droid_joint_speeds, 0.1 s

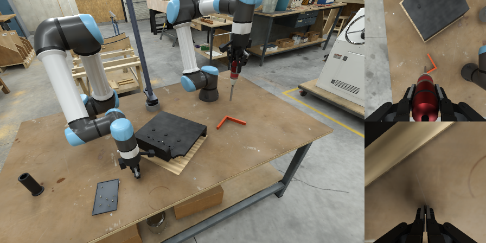R joints 6 18 122 139 90 96, 526 -233 30, 0 0 -100, 100 0 0, 2. L joints -7 -18 100 82 90 -97, 428 327 382, -1 -1 -100, -100 0 1, 37. Camera 1076 -218 724, -72 29 -63, 41 91 -5

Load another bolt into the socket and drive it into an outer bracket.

[0.00, 0.00, 0.00, 0.00, 0.00, 0.00, 1.00, 0.00, 0.00, 0.00, 0.00, 0.00, 0.00, 0.68]
